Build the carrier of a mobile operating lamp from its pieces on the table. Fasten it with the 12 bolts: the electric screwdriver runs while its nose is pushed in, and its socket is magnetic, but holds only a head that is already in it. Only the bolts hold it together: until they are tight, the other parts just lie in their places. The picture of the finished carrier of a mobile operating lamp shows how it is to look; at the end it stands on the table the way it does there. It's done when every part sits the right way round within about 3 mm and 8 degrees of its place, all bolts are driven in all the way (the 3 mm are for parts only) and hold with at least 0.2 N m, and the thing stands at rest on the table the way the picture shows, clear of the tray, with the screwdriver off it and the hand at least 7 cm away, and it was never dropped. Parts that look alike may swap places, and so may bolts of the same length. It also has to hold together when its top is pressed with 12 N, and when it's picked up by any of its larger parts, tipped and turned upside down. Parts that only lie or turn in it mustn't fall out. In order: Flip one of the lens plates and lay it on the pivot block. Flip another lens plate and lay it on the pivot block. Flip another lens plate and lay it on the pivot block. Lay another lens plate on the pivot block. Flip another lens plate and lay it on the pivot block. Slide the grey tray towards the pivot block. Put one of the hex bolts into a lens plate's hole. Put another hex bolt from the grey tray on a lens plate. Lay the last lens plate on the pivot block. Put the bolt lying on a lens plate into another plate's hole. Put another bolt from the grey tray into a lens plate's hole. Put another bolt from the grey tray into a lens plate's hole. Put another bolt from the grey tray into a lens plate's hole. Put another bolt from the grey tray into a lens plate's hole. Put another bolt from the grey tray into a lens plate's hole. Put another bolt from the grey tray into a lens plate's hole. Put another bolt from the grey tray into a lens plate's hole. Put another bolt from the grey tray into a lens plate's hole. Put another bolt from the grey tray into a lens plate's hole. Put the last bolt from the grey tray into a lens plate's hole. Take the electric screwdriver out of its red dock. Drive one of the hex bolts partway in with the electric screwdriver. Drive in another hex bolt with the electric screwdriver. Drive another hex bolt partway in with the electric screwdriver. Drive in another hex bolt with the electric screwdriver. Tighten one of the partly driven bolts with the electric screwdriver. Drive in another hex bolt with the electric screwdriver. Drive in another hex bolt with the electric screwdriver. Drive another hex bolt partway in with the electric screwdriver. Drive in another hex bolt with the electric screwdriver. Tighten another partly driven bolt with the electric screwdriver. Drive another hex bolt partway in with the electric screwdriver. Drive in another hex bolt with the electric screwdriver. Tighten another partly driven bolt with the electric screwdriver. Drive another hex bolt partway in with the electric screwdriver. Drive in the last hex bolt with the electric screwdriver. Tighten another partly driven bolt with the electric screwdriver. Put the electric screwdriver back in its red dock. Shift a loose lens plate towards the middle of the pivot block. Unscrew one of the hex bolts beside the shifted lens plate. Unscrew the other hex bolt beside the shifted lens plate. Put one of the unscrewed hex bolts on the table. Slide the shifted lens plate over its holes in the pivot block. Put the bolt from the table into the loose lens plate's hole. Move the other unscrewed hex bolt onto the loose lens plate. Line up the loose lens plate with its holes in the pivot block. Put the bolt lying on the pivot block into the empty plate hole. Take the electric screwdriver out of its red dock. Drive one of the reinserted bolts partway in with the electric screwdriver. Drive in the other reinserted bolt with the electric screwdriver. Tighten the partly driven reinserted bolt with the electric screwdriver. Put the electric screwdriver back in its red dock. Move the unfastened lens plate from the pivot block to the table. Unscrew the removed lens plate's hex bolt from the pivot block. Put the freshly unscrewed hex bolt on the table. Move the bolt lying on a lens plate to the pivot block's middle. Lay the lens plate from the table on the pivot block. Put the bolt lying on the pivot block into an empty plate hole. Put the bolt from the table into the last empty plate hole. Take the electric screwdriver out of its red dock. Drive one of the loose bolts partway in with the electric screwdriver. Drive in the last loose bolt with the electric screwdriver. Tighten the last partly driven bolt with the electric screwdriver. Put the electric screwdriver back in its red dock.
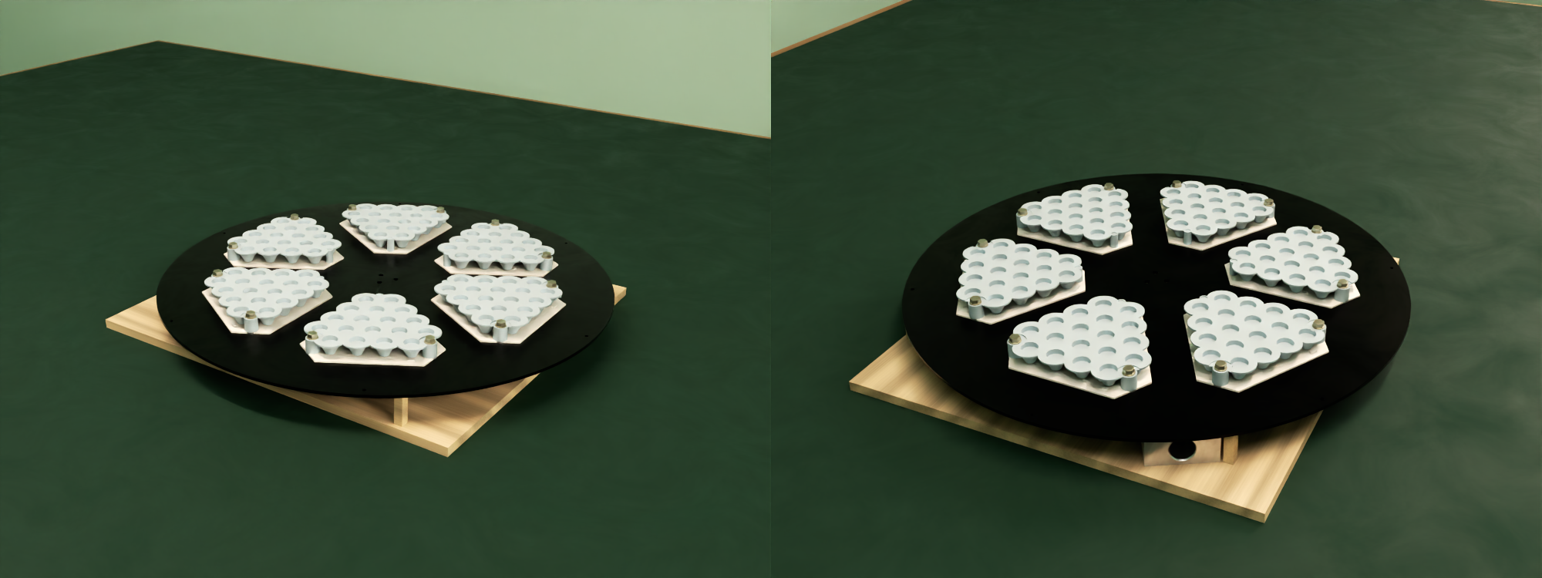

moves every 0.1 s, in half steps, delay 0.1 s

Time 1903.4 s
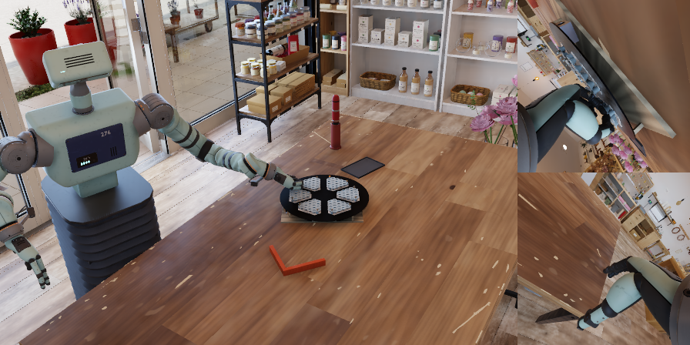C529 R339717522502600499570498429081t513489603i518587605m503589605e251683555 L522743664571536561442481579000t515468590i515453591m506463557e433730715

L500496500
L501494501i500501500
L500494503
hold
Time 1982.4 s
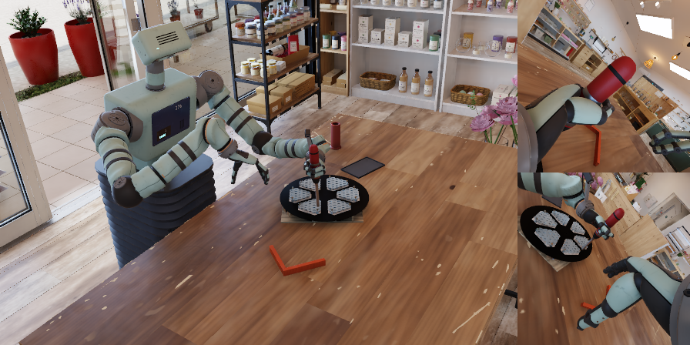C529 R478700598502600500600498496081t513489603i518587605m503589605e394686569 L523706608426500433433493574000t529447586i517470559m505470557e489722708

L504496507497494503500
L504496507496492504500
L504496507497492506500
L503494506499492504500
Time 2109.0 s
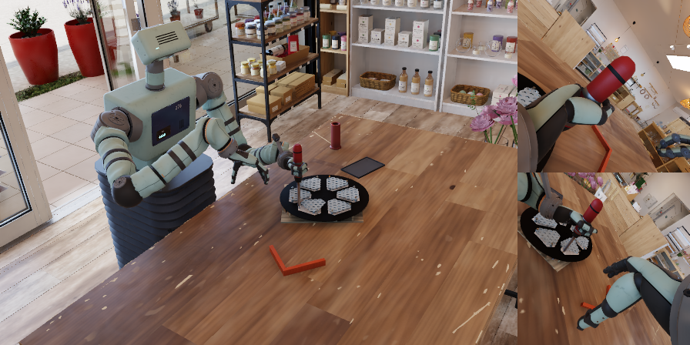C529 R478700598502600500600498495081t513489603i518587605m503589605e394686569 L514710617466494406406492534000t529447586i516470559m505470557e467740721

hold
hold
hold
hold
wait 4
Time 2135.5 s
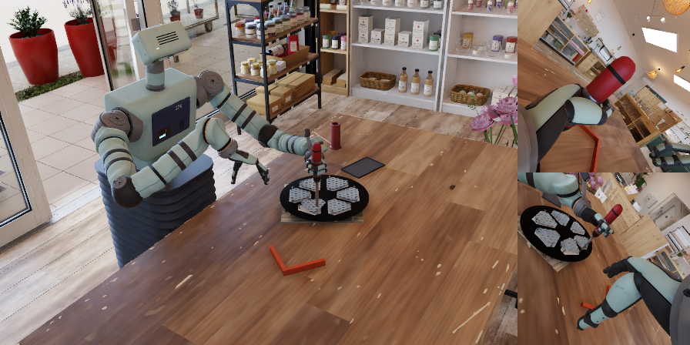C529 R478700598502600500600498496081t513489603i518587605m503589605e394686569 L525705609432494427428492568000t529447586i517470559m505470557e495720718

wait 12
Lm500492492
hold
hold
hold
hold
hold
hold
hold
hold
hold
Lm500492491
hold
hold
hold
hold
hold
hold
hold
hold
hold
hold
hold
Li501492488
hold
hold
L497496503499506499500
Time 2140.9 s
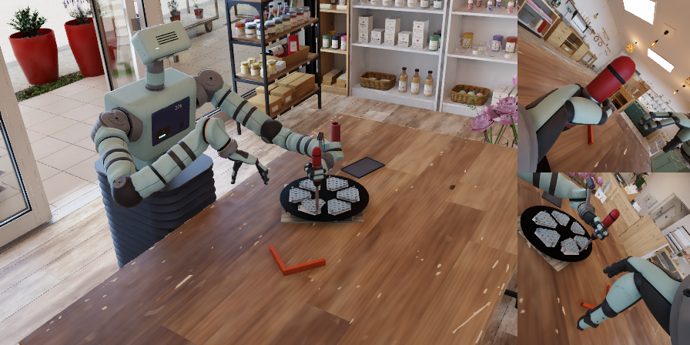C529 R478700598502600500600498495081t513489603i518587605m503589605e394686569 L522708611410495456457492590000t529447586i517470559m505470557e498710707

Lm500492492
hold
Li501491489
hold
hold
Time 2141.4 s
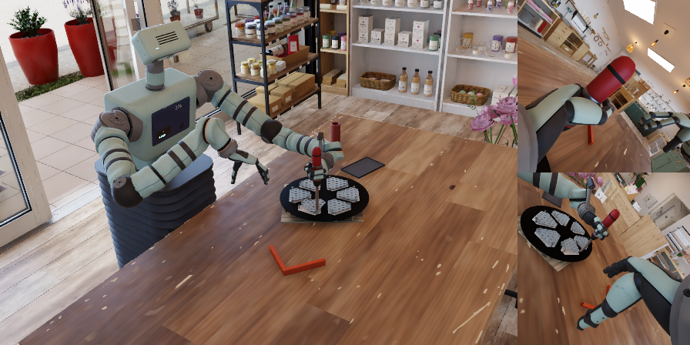C529 R478700599502600500600498495081t513489603i518587605m503589605e394686569 L522708611410495456457492590000t529447586i516470559m505470557e499710707

hold
hold
Lm500492491
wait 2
Li502492489
hold
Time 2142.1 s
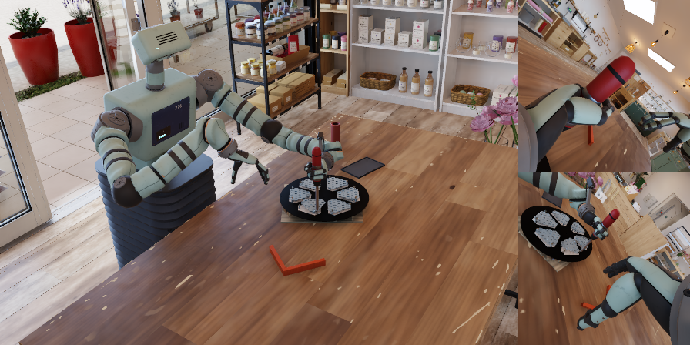C529 R478700599502600500600498495081t513489603i518587605m503589605e394686569 L522708611410495456456492590000t529447586i516470559m505470557e499710707

hold
hold
hold
hold
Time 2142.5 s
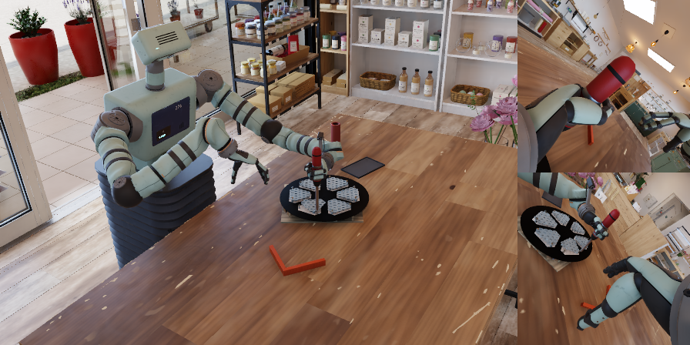C529 R478700599502600500600498496081t513489603i518587605m503589605e394686569 L522708611410495456456492590000t529447586i517470559m505470557e498710707

hold
hold
hold
hold
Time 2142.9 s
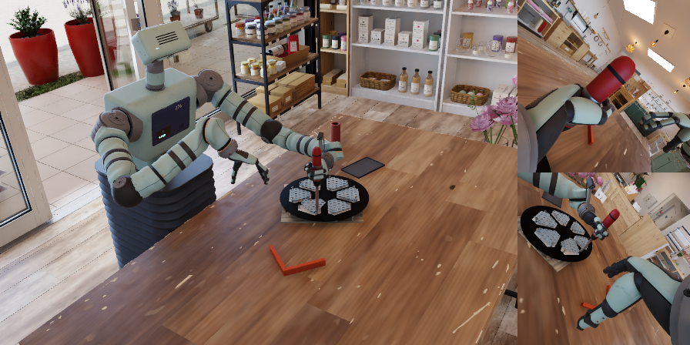C529 R478700599502600500600498495081t513489603i518587605m503589605e394686569 L522708612410495456457492590000t529447586i517470559m505470557e498710707

hold
hold
hold
hold
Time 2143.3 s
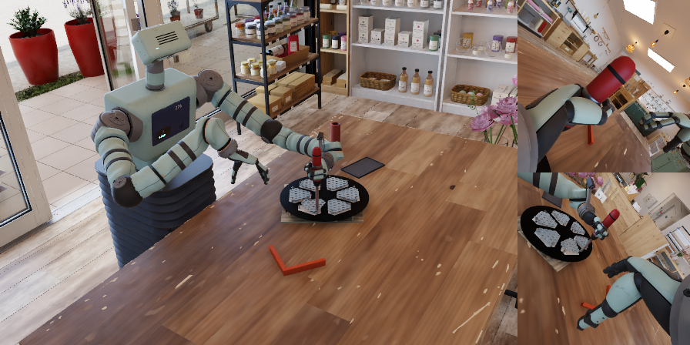C529 R478700599502600500600498495081t513489603i518587605m503589605e394686569 L522708611410495456457492590000t529447586i517470559m505470557e498710707

L499500501500496503500
L500500500500488503500
L501498499500480500500
L504498496500472500500
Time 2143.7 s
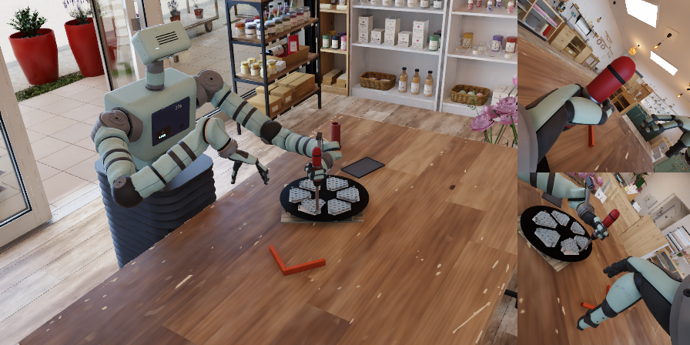C529 R478700598502600500600498496081t513489603i518587605m503589605e394686569 L523708611414495449449492586000t529447586i517470559m505470557e498714710

L503500494499470501500
L503500494499470501500
L503500494500468500500e490522527
L503500494500468500500
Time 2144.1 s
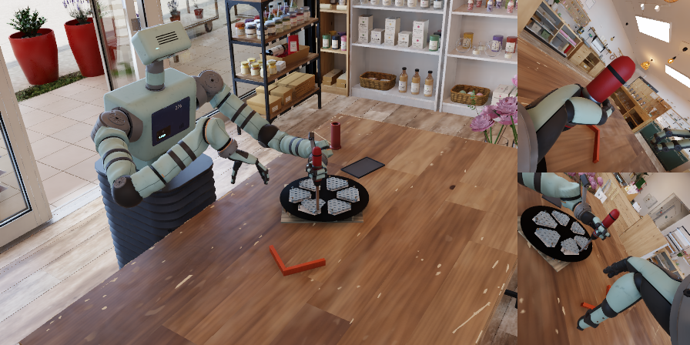C529 R478700599502600500600498496081t513489603i518587605m503589605e394686569 L524708609428495431431492572000t529447586i517470559m505470557e495719716

L504500496499468501500
L504500496499468501500
L506500497499468501500
L507502496499468501500
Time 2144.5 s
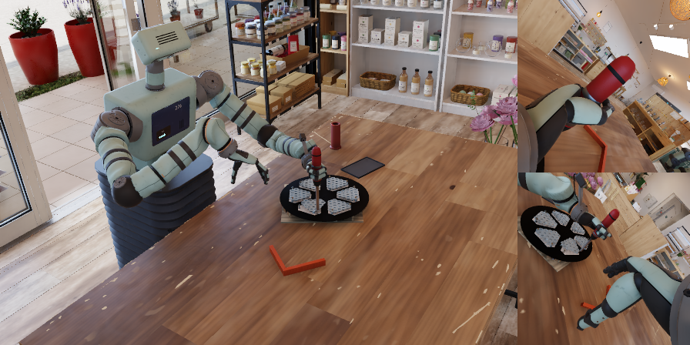C529 R478700599502600500600498496081t513489603i518587605m503589605e394686569 L526708607446495416416492554000t529447586i517470559m505470557e495721721

L504500496499470501500
L501498496497472500500
L501498496497470500500
L504498496499468501500
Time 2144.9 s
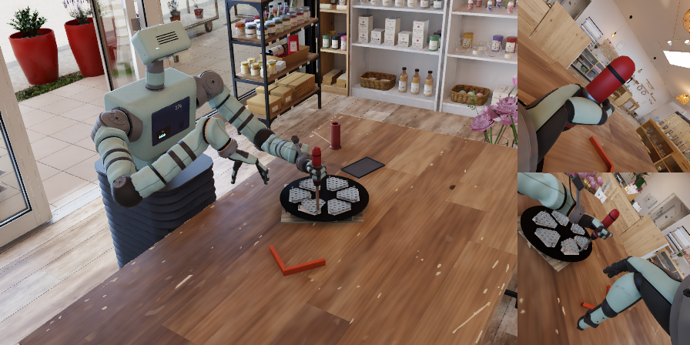C529 R478700599502600500600498495081t513489603i518587605m503589605e394686569 L528708606466495406406493534000t529447586i517470559m505470557e486729717

L507498499499468501500
L508500500497468500500
L507500501497472500500e431514450
L504500501499478501500
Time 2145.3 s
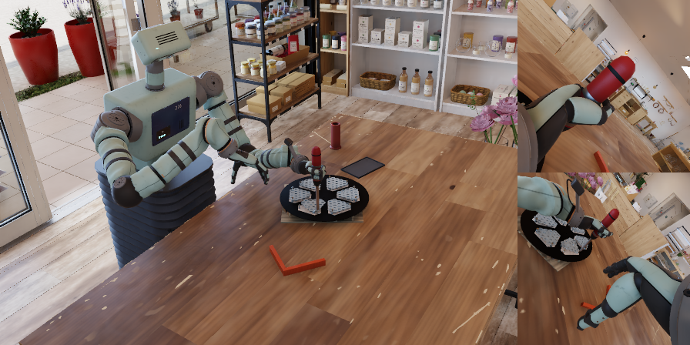C529 R478700598502600500600498496081t513489603i518587605m503589605e394686569 L531708606487495401401493513000t529447586i517470558m505470557e469735706

L501500501499486501500e473502479
hold
hold
L500500503
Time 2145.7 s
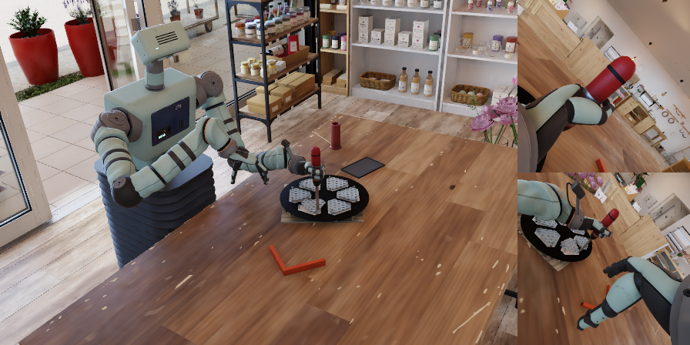C529 R478700598502600500600498496081t513489603i518587605m503589605e394686569 L532708606493495400401493507000t529447586i517470558m505470557e466735703

hold
hold
hold
hold
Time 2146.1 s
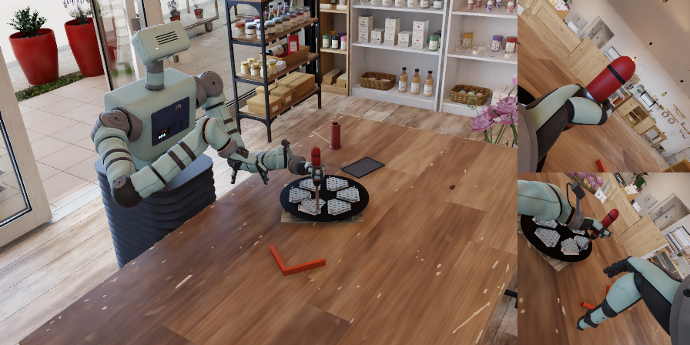C529 R478700598502600500600498495081t513489603i518587605m503589605e394686569 L532708606493495400401493507000t529447586i517470558m505470557e466735703

Lm500492492
hold
Li501491489
hold
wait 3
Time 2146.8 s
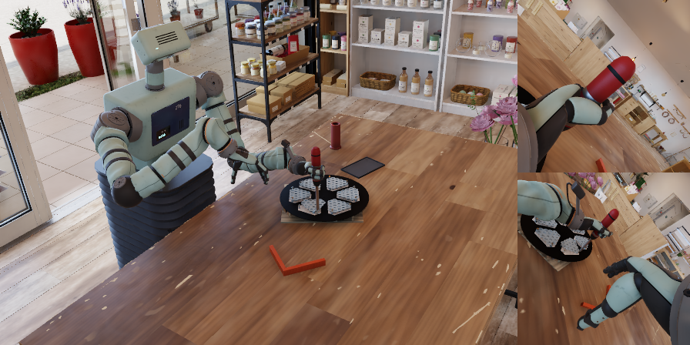C529 R478700598502600500600498495081t513489603i518587605m503589605e394686569 L532708606493495400401492507000t529447586i516470558m504470557e465735703

hold
hold
hold
hold
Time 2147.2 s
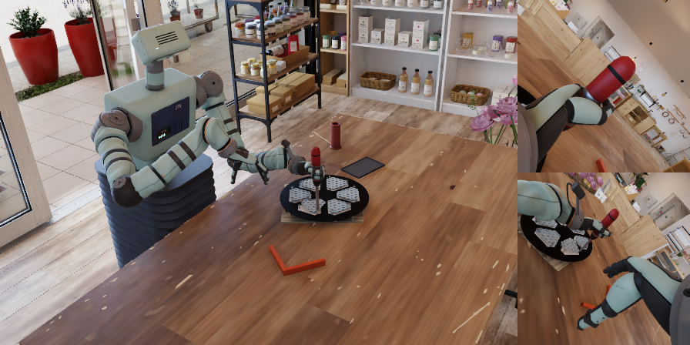C529 R478700598502600500600498495081t513489603i518587605m503589605e394686569 L532708606493495400401492507000t529447586i516470558m504470557e465735703

hold
hold
hold
L500498503
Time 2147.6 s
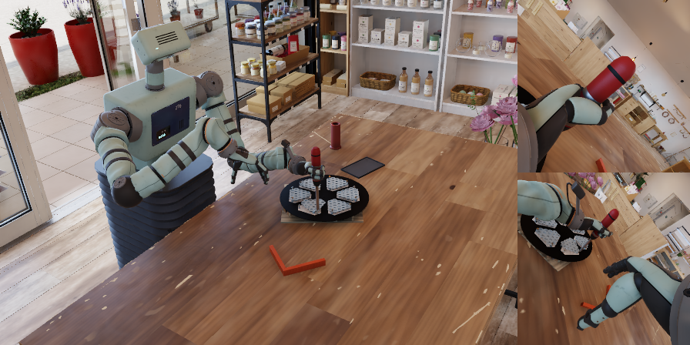C529 R478700598502600500600498495081t513489603i518587605m503589605e394686569 L532708606493495400401492507000t529447586i516470558m504470557e465735703

L500496503
L500494503e510498504
L499492501
L499486501
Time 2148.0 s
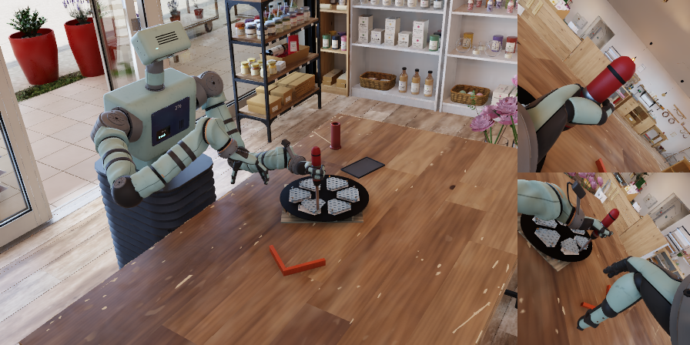C529 R478700598502600500600498495081t513489603i518587605m503589605e394686569 L532708606494495400401492507000t529447586i516470558m504470557e466735703

L497480503
L497482503e514496503
L499486504i502492489
L501490504
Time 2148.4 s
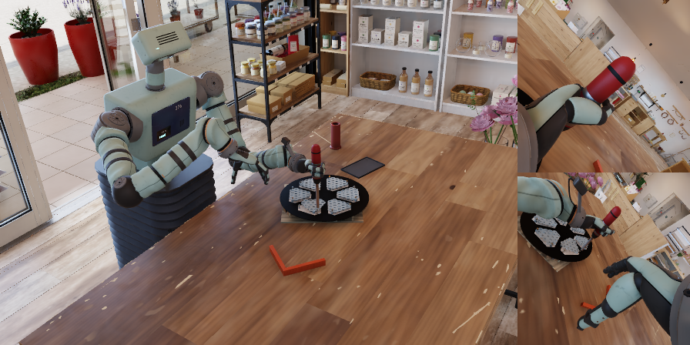C529 R478700598502600500600498496081t513489603i518587605m503589605e394686569 L532705606494494400401492507000t529447586i516470558m504470557e468735704

hold
hold
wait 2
Lm501491493
hold
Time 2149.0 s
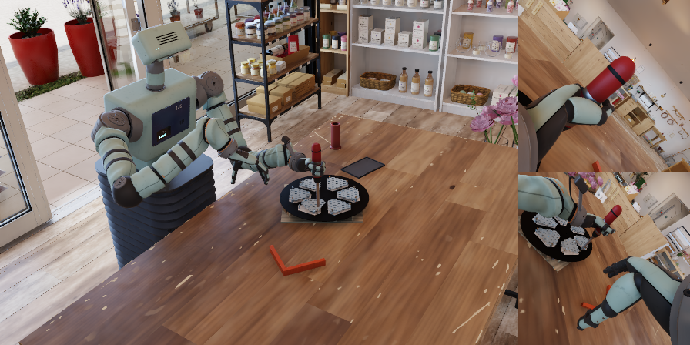C529 R478700598502600500600498496081t513489603i518587605m503589605e394686569 L532705606493494400401492507000t529447586i517470558m504470557e468734704

hold
hold
Lm500492492
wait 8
Lm500492491
hold
hold
hold
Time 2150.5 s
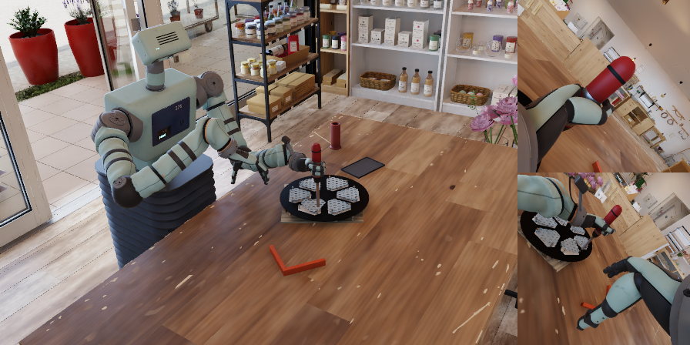C529 R478700598502600500600498495081t513489603i518587605m503589605e394686569 L532705606493494400401492507000t529447586i517470558m505470557e468734704

hold
hold
Lm501492492
hold
hold
hold
hold
hold
hold
hold
hold
hold
Lm500492492
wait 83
Li501491490
hold
hold
hold
hold
Li502492489
hold
hold
hold
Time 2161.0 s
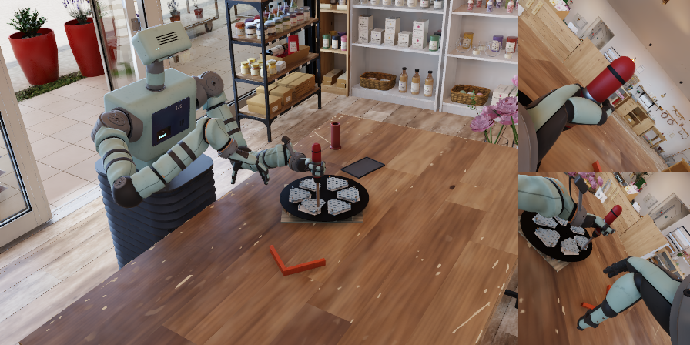C529 R478700598502600500600498495081t513489603i518587605m503589605e394686569 L532705606493494400401492507000t529447586i517470559m505470557e468734704

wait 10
L497494503500502500500
L494492503500510500500e539492526
L491492506500518500500e569484547
L490496507503528500500
L487496507501536499500
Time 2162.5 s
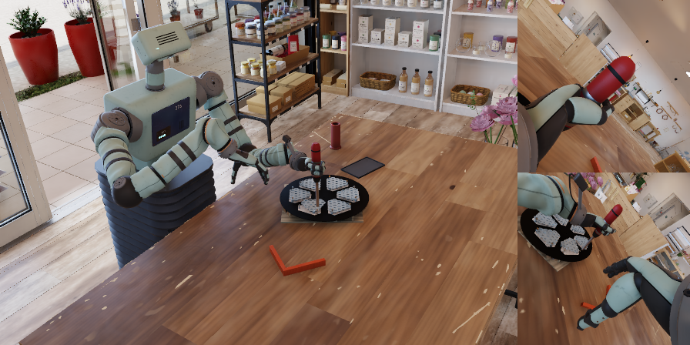C529 R478700598502600500600498496081t513489603i518587605m503589605e394686569 L530704606484493402402492517000t529447586i517470559m505470557e480732712

L486494508500538500500
L487496510501538501500
L490496510503532500500
L498498510503520500500
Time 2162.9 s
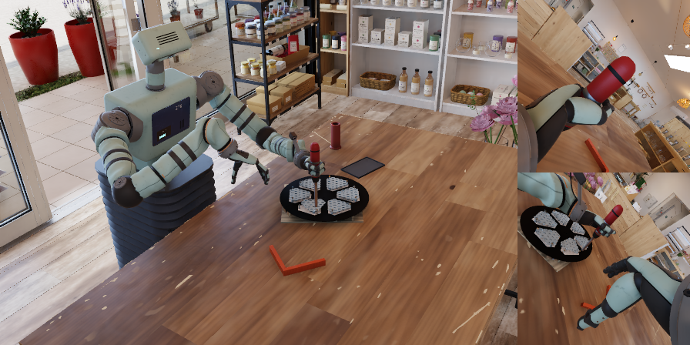C529 R478700598502600500600498495081t513489603i518587605m503589605e394686569 L527704606458493410410492543000t529447586i517470559m505470557e501715725

L501496507501510499500
L500494506
Li501492488
hold
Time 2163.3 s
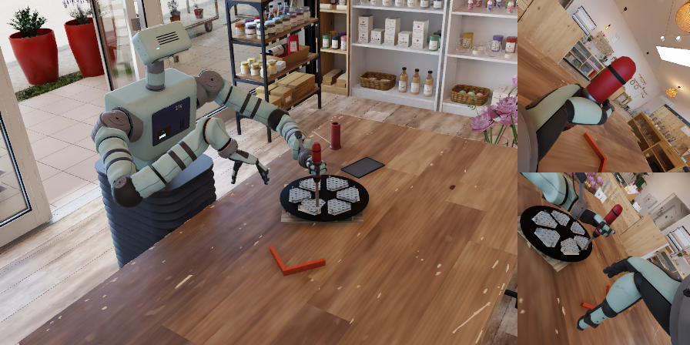C529 R478700599502600500600498496081t513489603i518587605m503589605e394686569 L527705608452493412413492548000t529447586i517470559m505470557e506707728

hold
hold
Li502492489
hold
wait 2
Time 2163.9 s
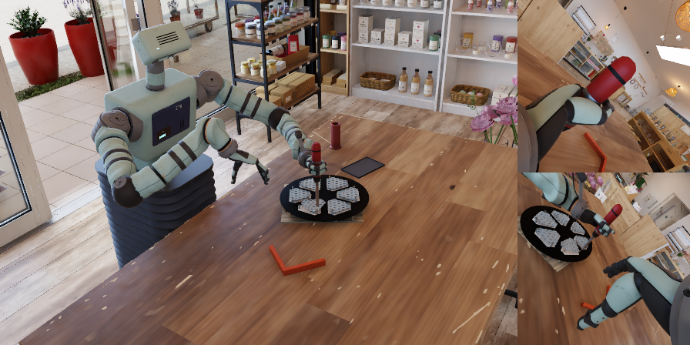C529 R478700599502600500600498496081t513489603i518587605m503589605e394686569 L527704607452494413413492549000t529447586i517470558m504470557e506706728

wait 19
Lm500492491
hold
hold
hold
L494494500501502499500m501492492
L489494500501508499500
L489496503500516500500
L493496507500524500500
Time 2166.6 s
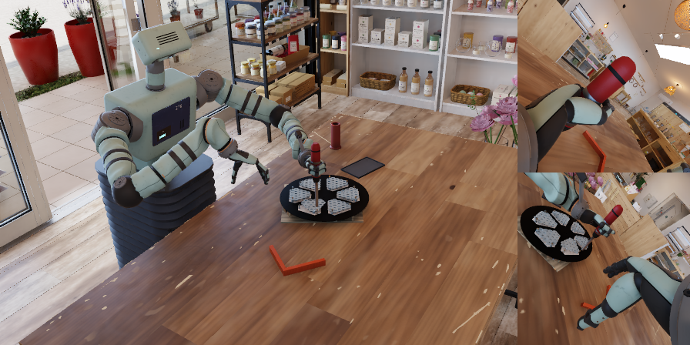C529 R478700599502600500600498495081t513489603i518587605m503589605e394686569 L525705607448494415415492553000t529447586i517470558m505470557e512695727

L496496513501532499500
L491494514503538497500
L489494514504538499500
L489496511503532500500
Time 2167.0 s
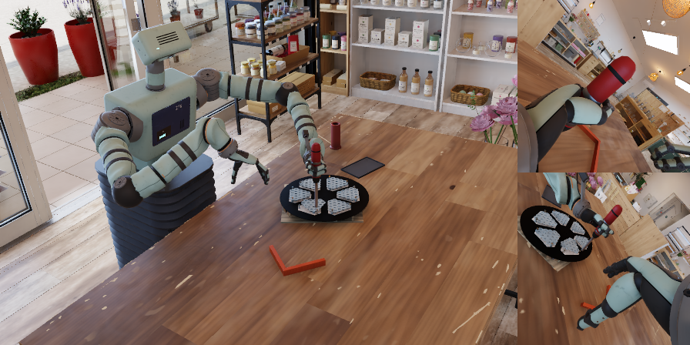C529 R478700598502600500600498495081t513489603i518587605m503589605e394686569 L524705609429493430430492571000t529447586i517470558m505470557e515676719

L491496508501524499500m500492492
L494496506501514499500
hold
hold
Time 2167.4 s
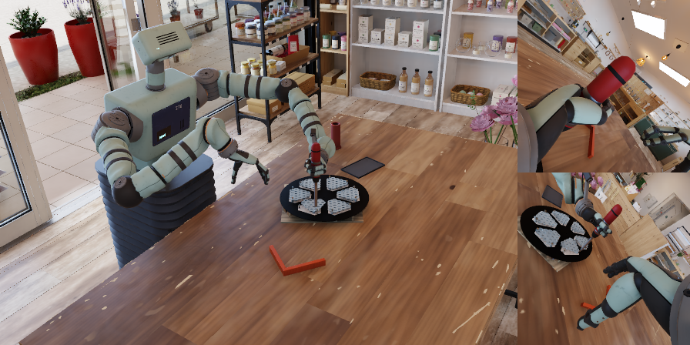C529 R478700599502600500600498496081t513489603i518587605m503589605e394686569 L523705611419494441442491581000t529447586i517470558m505470557e514674716

hold
hold
hold
hold
hold
hold
hold
hold
hold
hold
Lm500492493
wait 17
Li501492490
hold
hold
hold
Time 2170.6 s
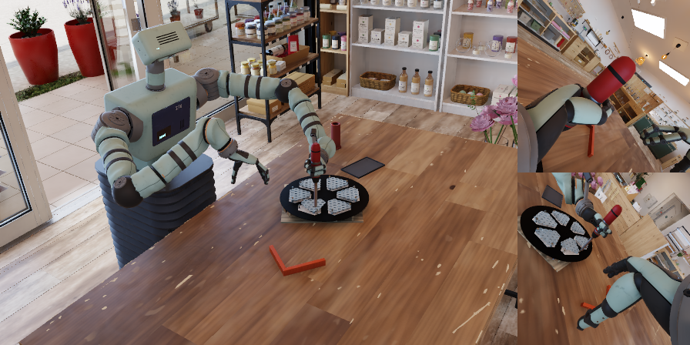C529 R478700599502600500600498496081t513489603i518587605m503589605e394686569 L522705611419494441442491581000t529446586i516470558m504469557e514674716

Lm500492492
hold
Li501492489
hold
hold
hold
Li502492489
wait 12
Lm500492491
hold
hold
hold
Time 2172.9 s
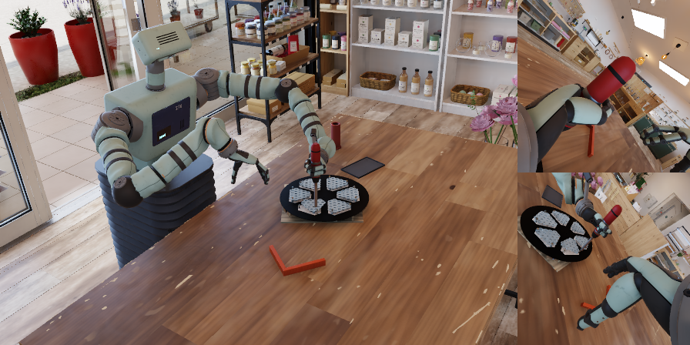C529 R478700599502600500600498496081t513489603i518587605m503589605e394686569 L522705611419494441442491581000t529446586i517470558m505470557e514674716

hold
hold
Lm501492492
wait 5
Lm500492492
hold
hold
L499498501
L500500500
L500504500501500499500
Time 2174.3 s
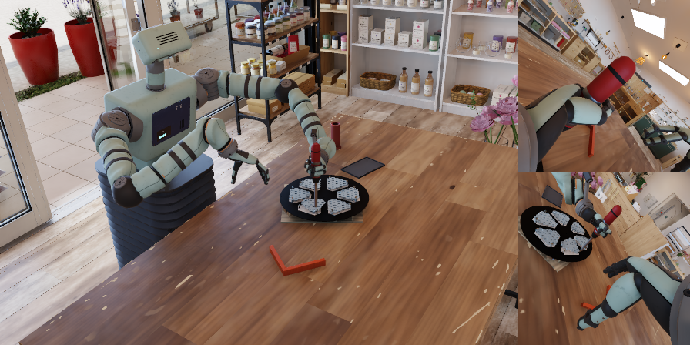C529 R478700599502600500600498495081t513489603i518587605m503589605e394686569 L523705610419494441442491581000t529446586i517470558m505470557e514674715

L501506501503500497500
L501504501
L499502501503500500500
L499500501
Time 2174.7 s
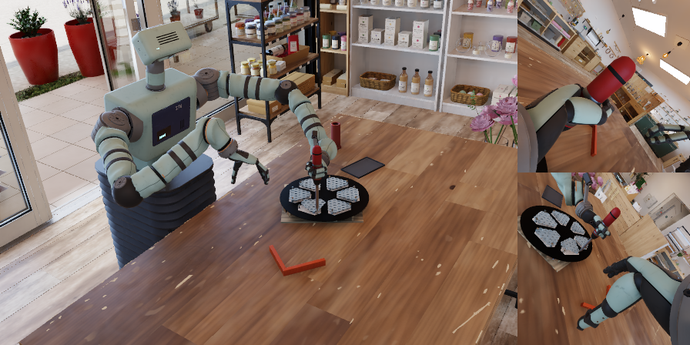C529 R478700598502600500600498496081t513489603i518587605m503589605e394686569 L523708610419495441442490581000t529446586i517470558m505470557e514675715

hold
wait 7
Lm500492493
hold
hold
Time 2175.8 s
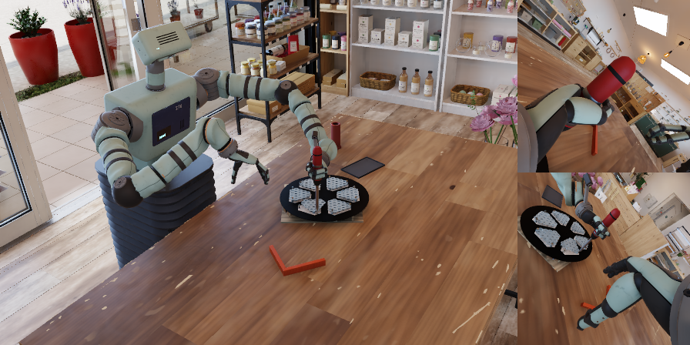C529 R478700598502600500600498496081t513489603i518587605m503589605e394686569 L524708610419495441442490581000t529446586i517470558m505469557e514675714

hold
hold
hold
Lm500492492
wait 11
L497494503
hold
hold
hold
L497494500
hold
hold
Lm501492492
hold
hold
hold
hold
hold
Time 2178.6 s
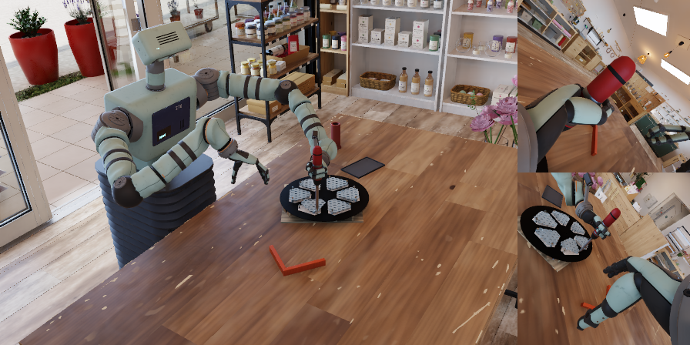C529 R478700598502600500600498496081t513489603i518587605m503589605e394686569 L524707610419495441442490581000t529446586i517470558m505470557e514675714

hold
hold
hold
hold
Lm500492491
hold
hold
hold
Lm500492492
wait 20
Lm500492493
hold
hold
hold
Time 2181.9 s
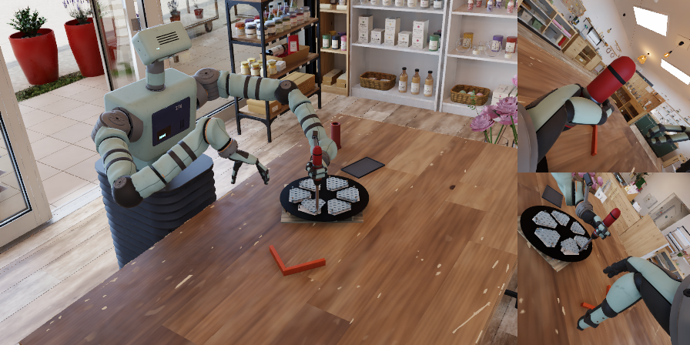C529 R478700599502600500600498496081t513489603i518587605m503589605e394686569 L524707610419495441442490581000t529446586i517470558m505469557e514675714

hold
hold
Lm500492492
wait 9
Lm501492492
hold
hold
hold
hold
hold
hold
Lm500492492
hold
hold
hold
L499498501
L497498503
L497498503
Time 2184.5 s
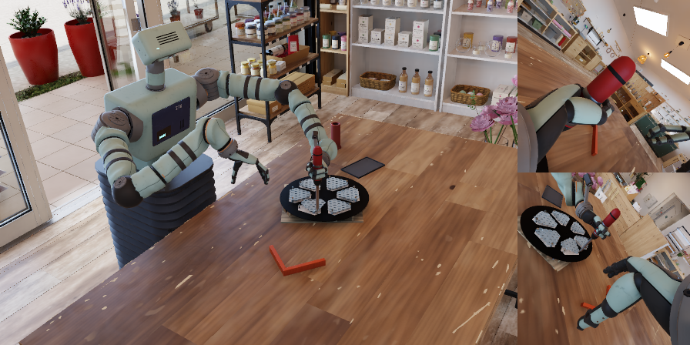C529 R478700598502600500600498496081t513489603i518587605m503589605e394686569 L524708610419495441442490581000t529446586i517470558m505469557e514675714

L497500503
hold
L496498501
hold
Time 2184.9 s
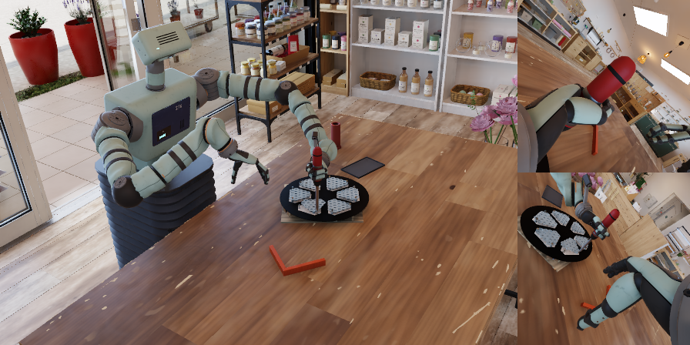C529 R478700599502600500600498496081t513489603i518587605m503589605e394686569 L523708610419495441442490581000t529446586i517470558m505469557e514675714

hold
hold
hold
hold
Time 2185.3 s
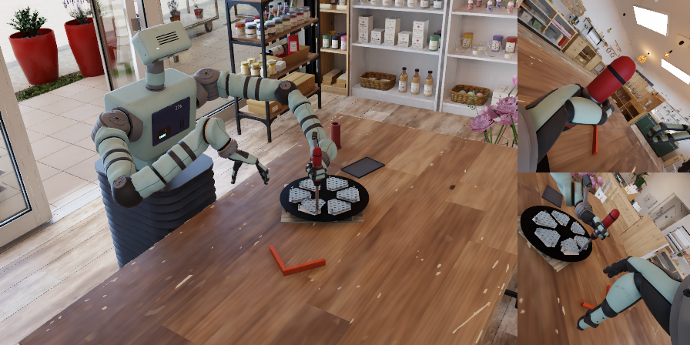C529 R478700599502600500600498495081t513489603i518587605m503589605e394686569 L523708610419495441442490581000t529446586i517470558m505470557e514675714

hold
hold
hold
hold
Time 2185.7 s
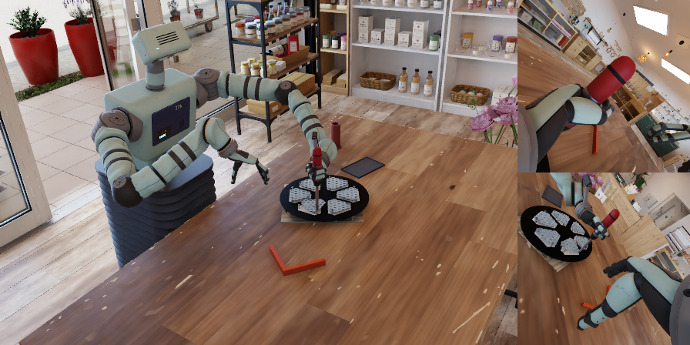C529 R478700599502600500600498495081t513489603i518587605m503589605e394686569 L523708610419496441442490581000t529446586i517470558m505469557e514675714

Li502492488
Lm500492491
hold
hold
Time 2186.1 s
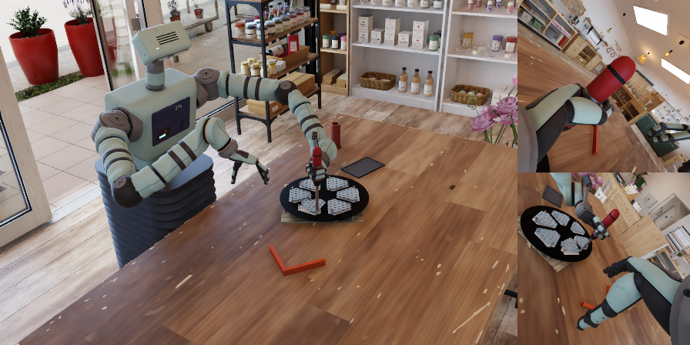C529 R478700599502600500600498496081t513489603i518587605m503589605e394686569 L523708610419496441442490581000t529447586i517470558m505470556e514675714

hold
hold
hold
Li501492489
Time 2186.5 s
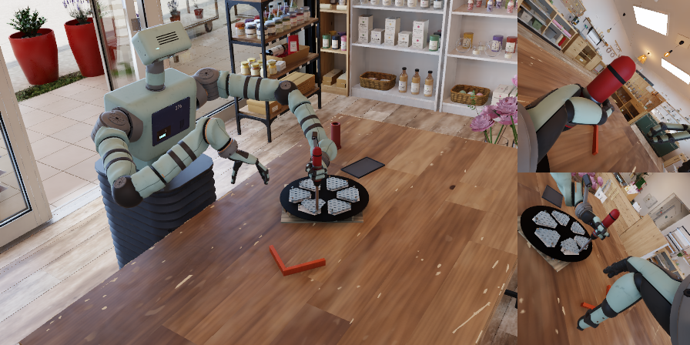C529 R478700599502600500600498496081t513489603i518587605m503589605e394686569 L523708610419496441442490581000t529447586i517470558m505470556e514675714

Lm500492492
hold
hold
hold
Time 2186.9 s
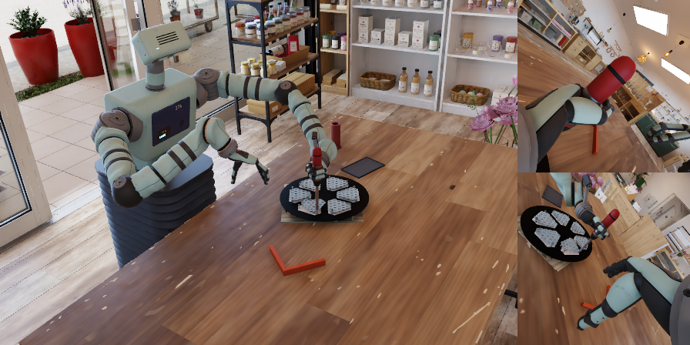C529 R478700599502600500600498495081t513489603i518587605m503589605e394686569 L523708610419496441442490581000t529447586i517470558m504470556e514675714

hold
hold
hold
hold
